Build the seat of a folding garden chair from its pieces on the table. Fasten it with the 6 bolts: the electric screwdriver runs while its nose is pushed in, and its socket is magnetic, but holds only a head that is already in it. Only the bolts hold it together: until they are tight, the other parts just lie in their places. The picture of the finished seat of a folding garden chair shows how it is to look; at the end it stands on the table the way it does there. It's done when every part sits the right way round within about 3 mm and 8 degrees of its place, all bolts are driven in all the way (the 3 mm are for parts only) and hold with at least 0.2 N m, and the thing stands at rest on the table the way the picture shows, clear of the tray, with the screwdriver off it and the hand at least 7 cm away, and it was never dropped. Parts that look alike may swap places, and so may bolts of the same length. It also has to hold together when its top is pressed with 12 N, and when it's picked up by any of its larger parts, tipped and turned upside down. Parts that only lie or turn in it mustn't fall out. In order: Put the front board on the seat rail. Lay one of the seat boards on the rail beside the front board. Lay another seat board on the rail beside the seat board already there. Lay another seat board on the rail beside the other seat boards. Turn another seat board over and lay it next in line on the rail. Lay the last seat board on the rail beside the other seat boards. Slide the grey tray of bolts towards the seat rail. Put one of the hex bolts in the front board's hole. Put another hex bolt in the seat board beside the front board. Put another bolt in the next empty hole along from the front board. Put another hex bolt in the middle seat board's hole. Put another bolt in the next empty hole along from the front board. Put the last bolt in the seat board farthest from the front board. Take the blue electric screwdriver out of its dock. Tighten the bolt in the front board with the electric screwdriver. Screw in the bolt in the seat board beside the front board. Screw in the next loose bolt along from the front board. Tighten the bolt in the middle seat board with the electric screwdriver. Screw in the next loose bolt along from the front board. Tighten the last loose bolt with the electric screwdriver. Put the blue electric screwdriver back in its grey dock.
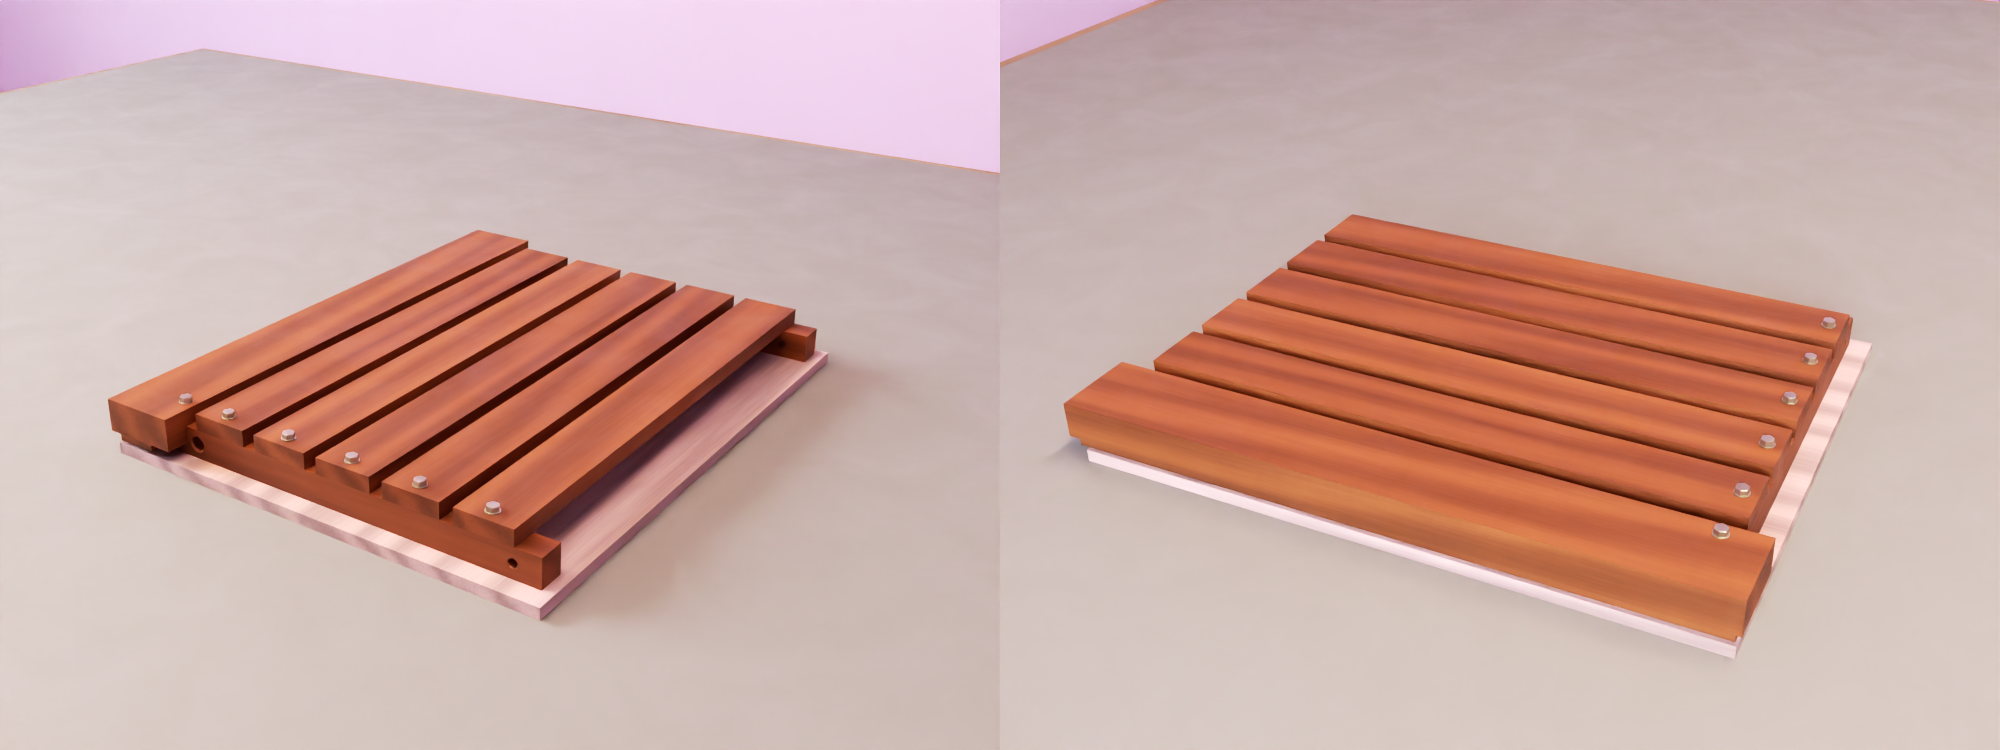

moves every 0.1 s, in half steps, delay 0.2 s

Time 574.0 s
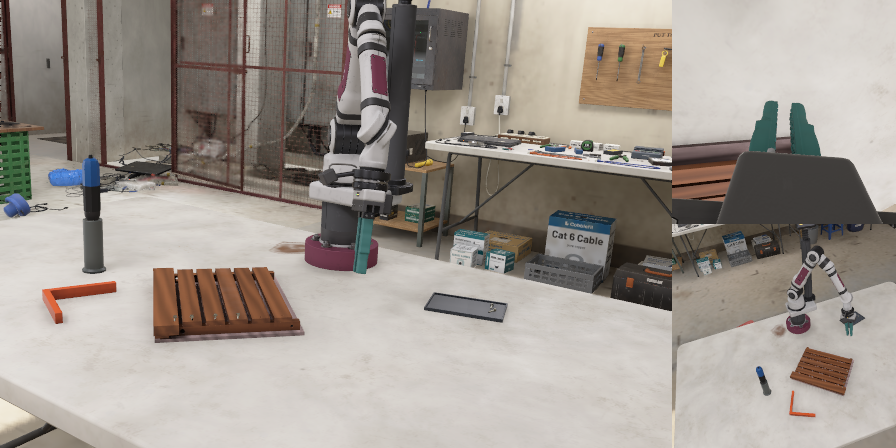C514 R518595552492597479524482405011

R562508522491474521500
R568510523489472523500
R575512526489468525500
R581514526487464527500
R585518527486464529500
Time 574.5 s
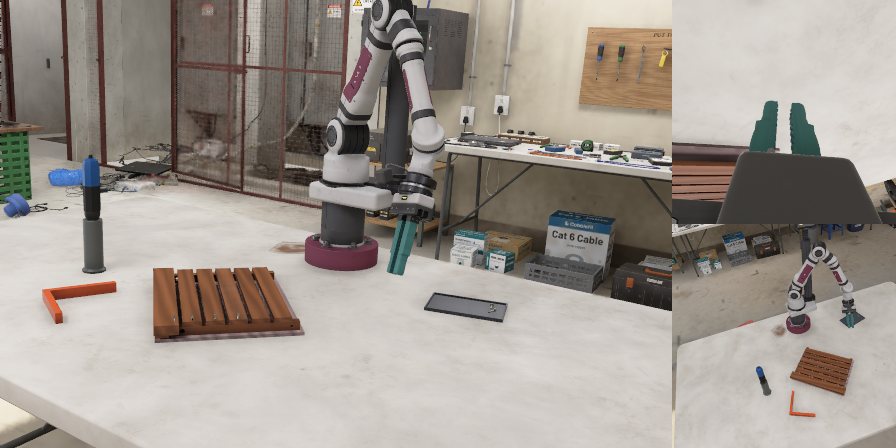C514 R534597557478592467550482416011

R589520527484464528500
R594520526482462528500
R595520526483464526500
R595520528483464526500
R589520529481466526500
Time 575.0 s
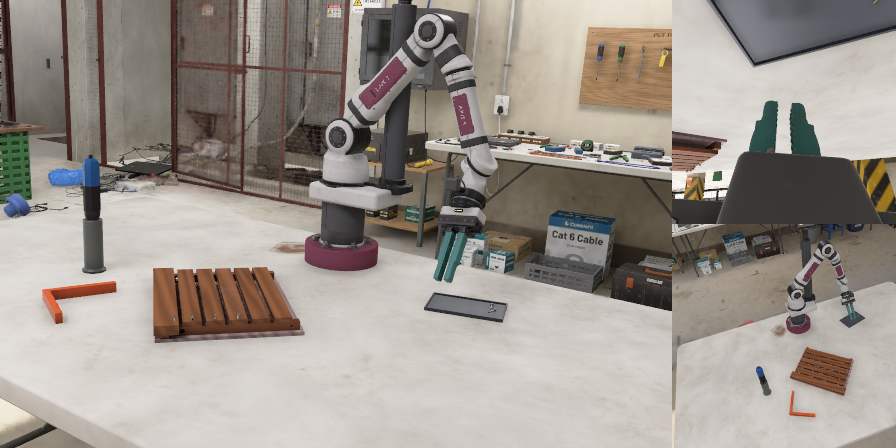C514 R557601565469577445579489440011

R583524527481468524500
R570528523483474520500
R550532516488480513500
R529528508493488507500
R514520502
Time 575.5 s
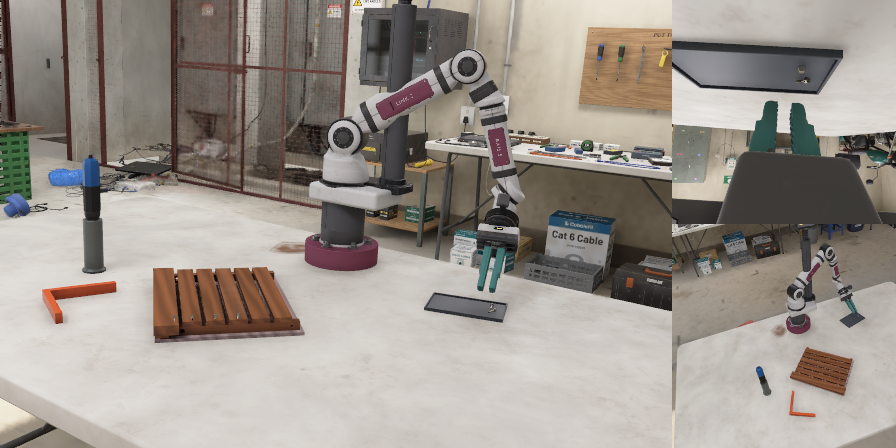C514 R578608572472560425594500465011

R502512500
hold
hold
R500500500
hold
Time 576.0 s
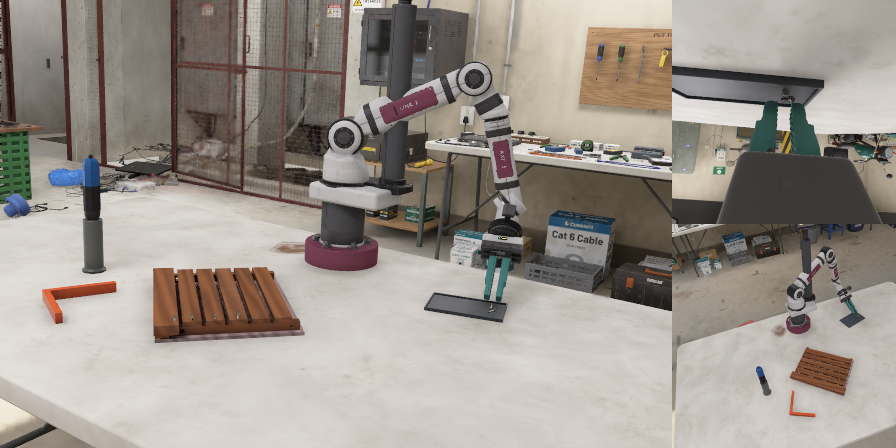C514 R581611572474558423595501468011

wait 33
R500504500
R500508500500502500500
R500512500
R498514500
R498510498
R500506498
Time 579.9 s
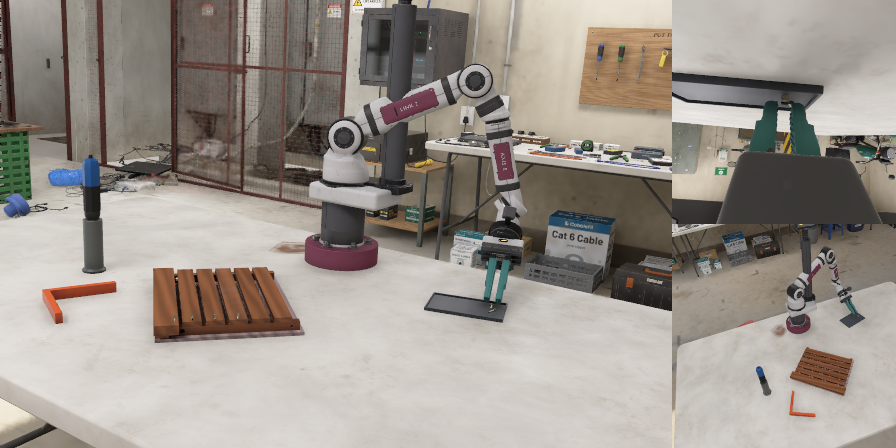C514 R581613572473558423595501467011

R500502500
hold
R500502500502502500489
hold
R500500500500500500500
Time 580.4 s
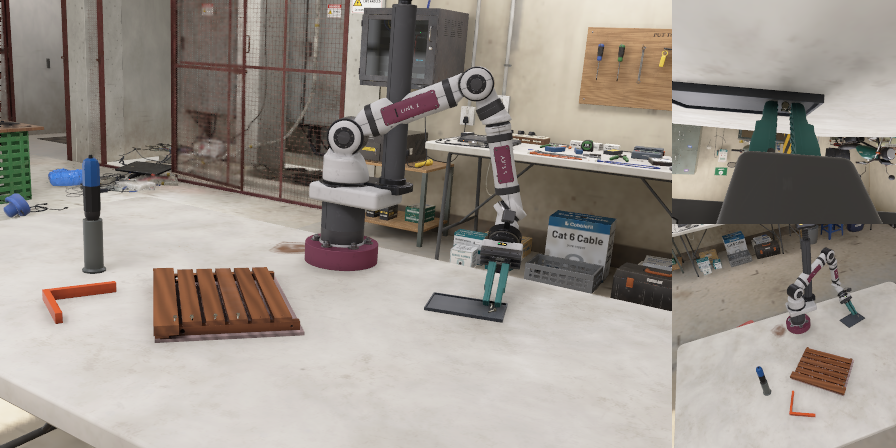C514 R581614572473558423595501467011

hold
hold
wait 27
R500494500
R498486498
R485474492504504497500
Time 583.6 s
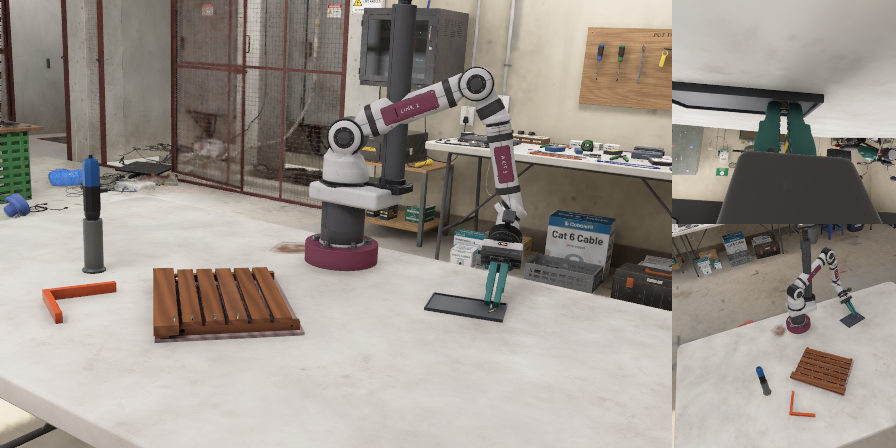C514 R581614572473558423594501467006

R469464488507512493500
R446462483512520485500
R424466478517526480500
R411472473521532476500
R405476470521536474500
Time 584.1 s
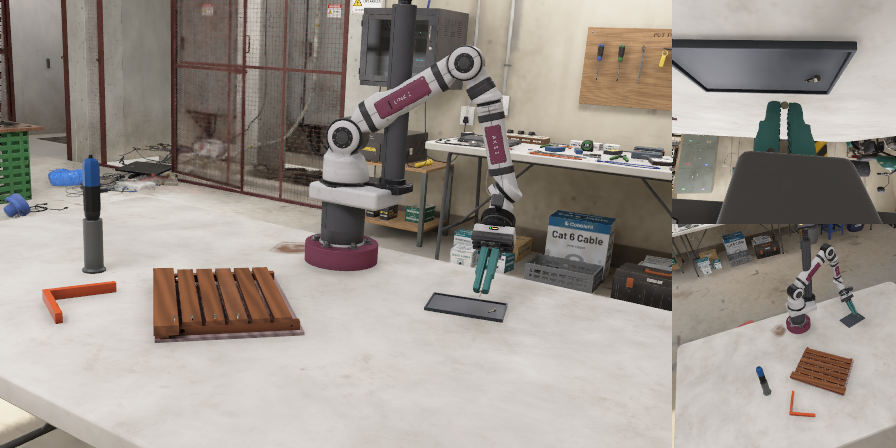C514 R572606569471566431591496458006

R403480470520538472500
R403482470518538472500
R407484468518538472500
R409486466518538470500
R415490469516536470500
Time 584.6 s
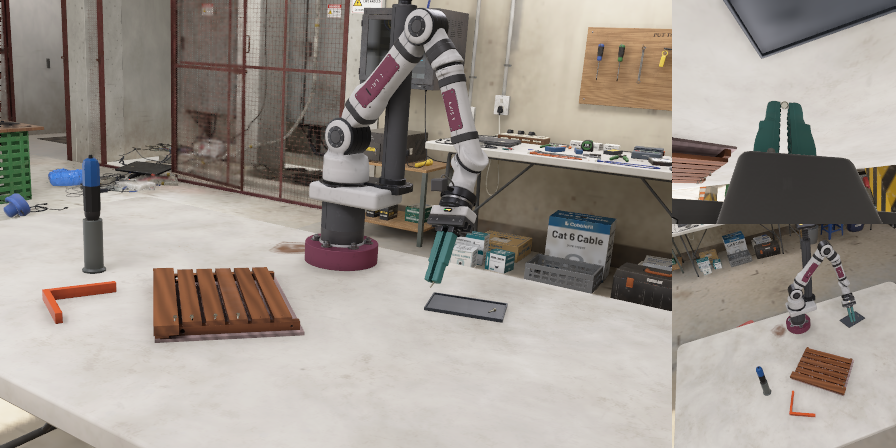C514 R547601561472585455569486430006

R419492472513536473500
R427492475511532475500
R435492476509528477500
R440494476507526479500
R442496477506526481500
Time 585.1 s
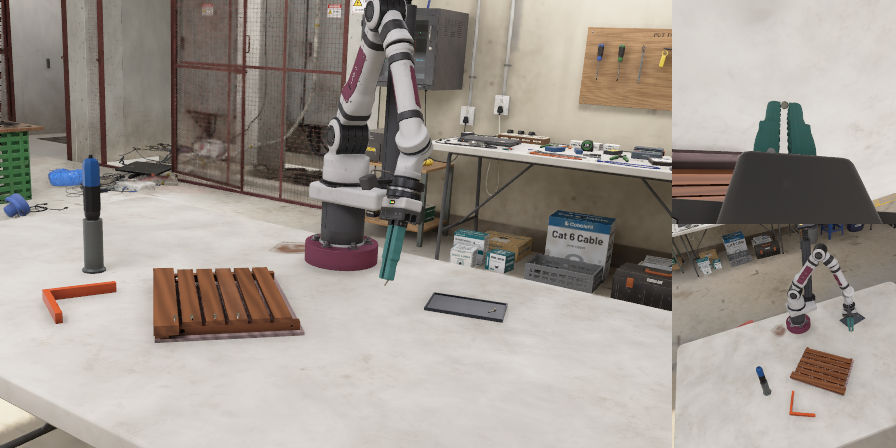C514 R527598554486596475539482410006

R441496474507528479500
R437496474507528477500
R431498471507530475500
R423500468508534471500
R418500465506538469500
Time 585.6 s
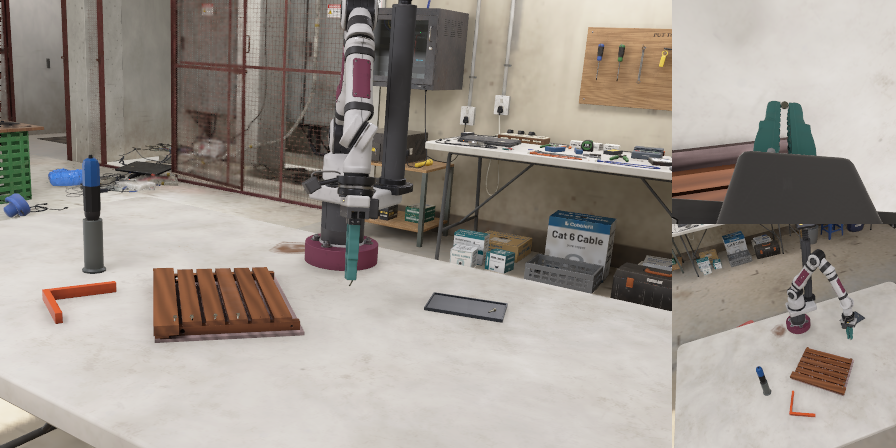C514 R510597547502599484512484402006

R414500461506538467500
R411502457504538466500
R411508457502538466500
R416514459502536470500
R430520465501530474500
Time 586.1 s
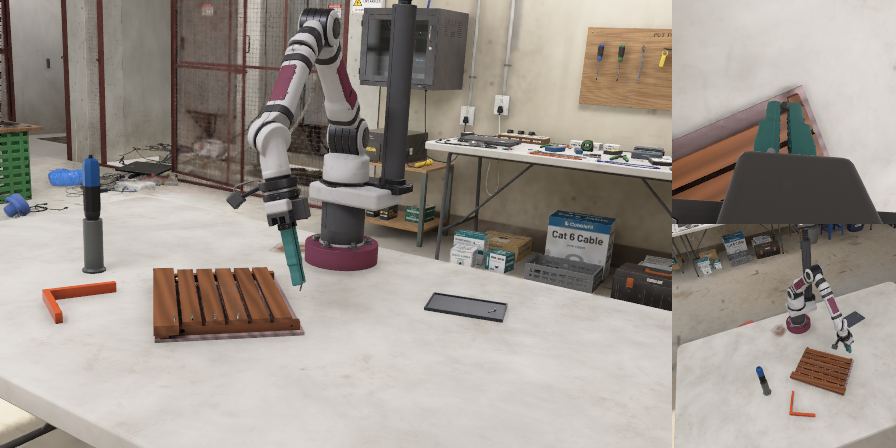C514 R488597537527595485474493404006

R451528476500522482500
R472530484499514490500
R487524494
R496516500
R500508500
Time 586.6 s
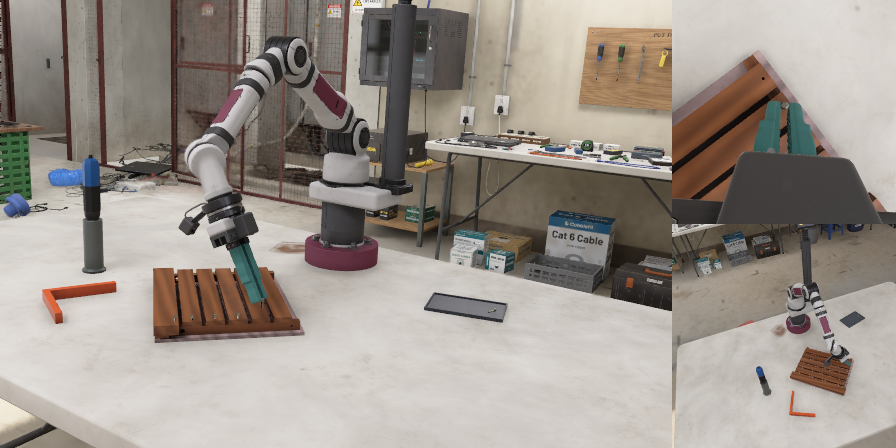C514 R475603530541589480454501411006

hold
hold
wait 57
R500502500
R500506500
R500508498
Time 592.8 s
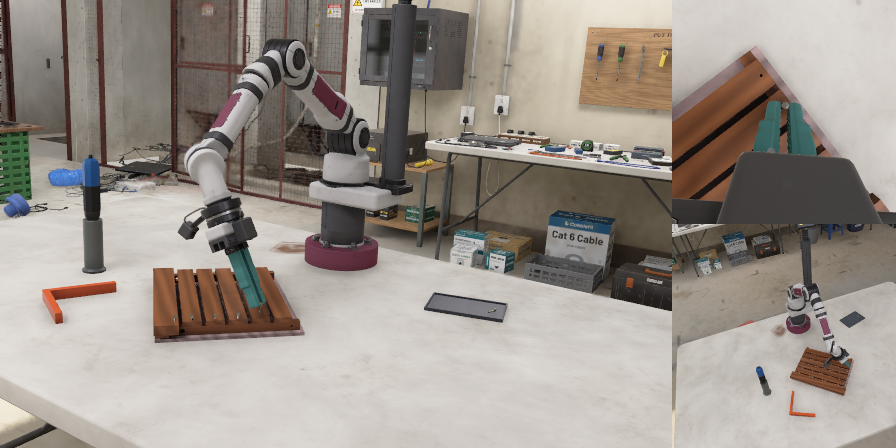C514 R475604530541589479454501411006

R500508498
R502506498
R502506500
R500504500
R498502500
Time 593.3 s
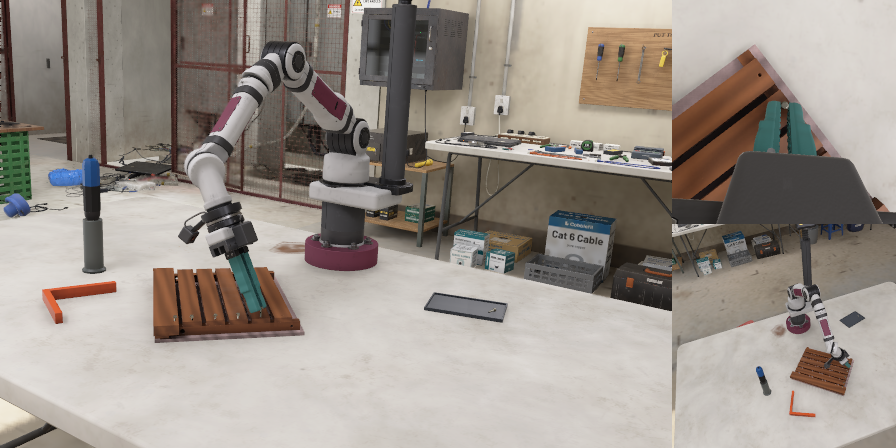C514 R475606529541589479454501411006

hold
R500502500
R500504500
R502506500
hold
R500502500
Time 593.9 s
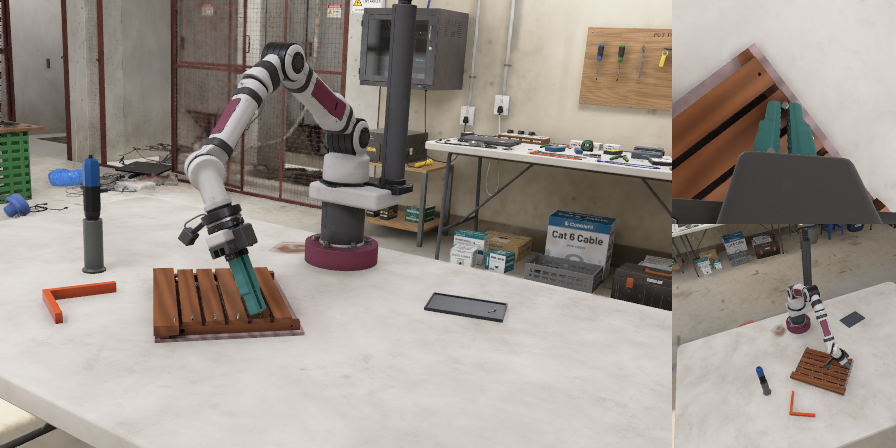C514 R475607529541589479454501411006

hold
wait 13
R500500500500500500515
R500500500500500500506
hold
hold
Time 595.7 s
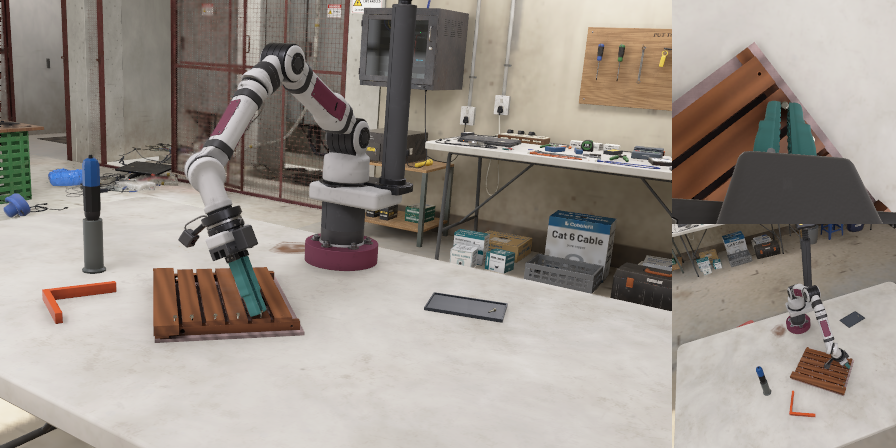C514 R475608529541589479454501411012

hold
hold
hold
R500498500
R500492502
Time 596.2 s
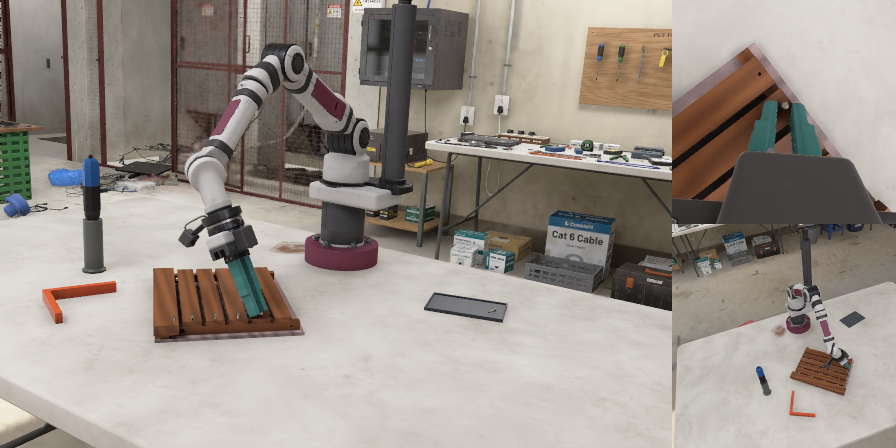C514 R475608529541589479454501411012

R496482503
R494476503
R496480501
R498486502
hold
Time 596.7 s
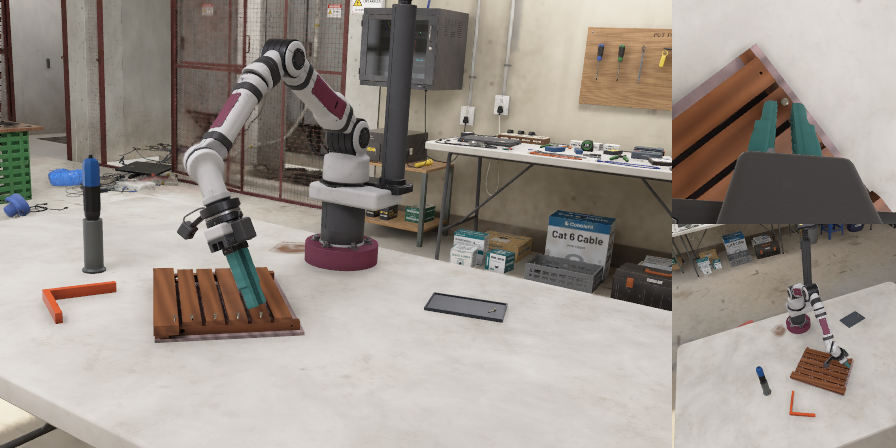C514 R474604530541589479454500411012

hold
hold
hold
hold
hold
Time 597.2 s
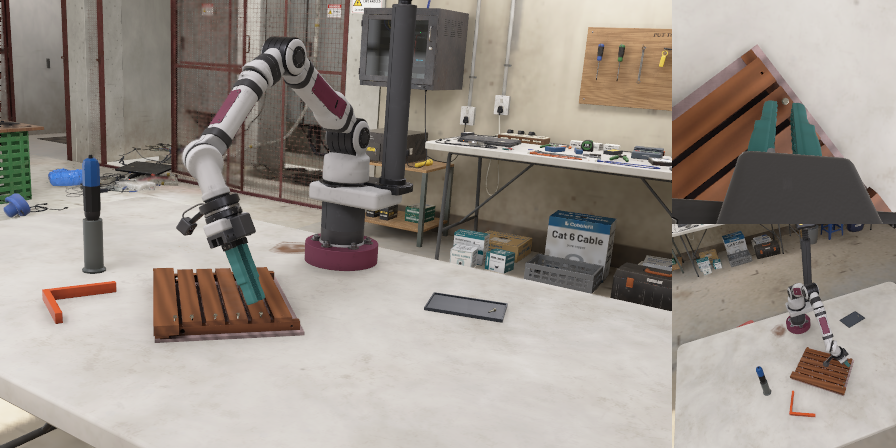C514 R474603530541589479454501411012

hold
hold
hold
hold
hold
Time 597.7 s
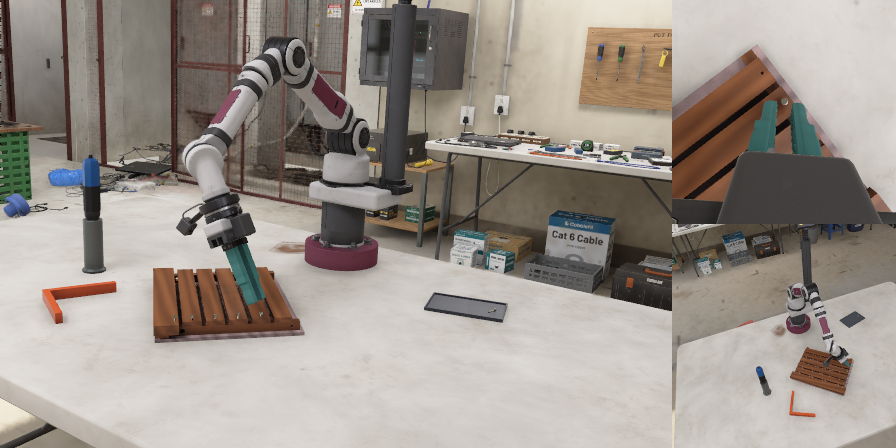C514 R474603530541589479454501411012

hold
hold
hold
hold
hold
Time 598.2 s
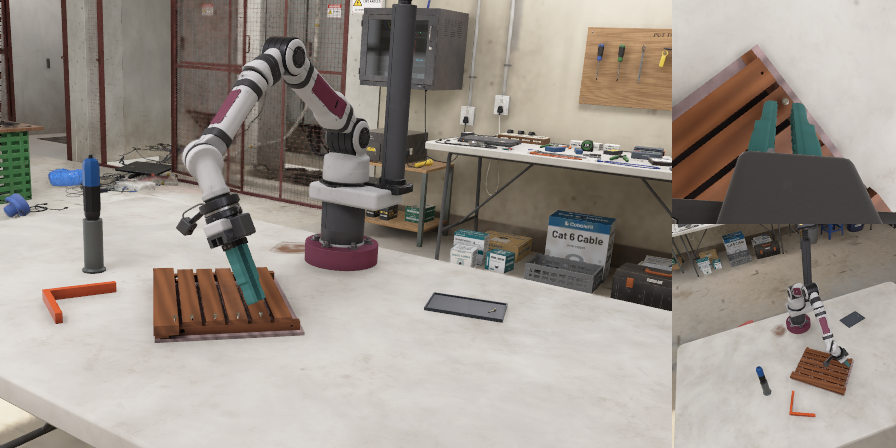C514 R474603530541589479454501411012

hold
hold
hold
hold
hold
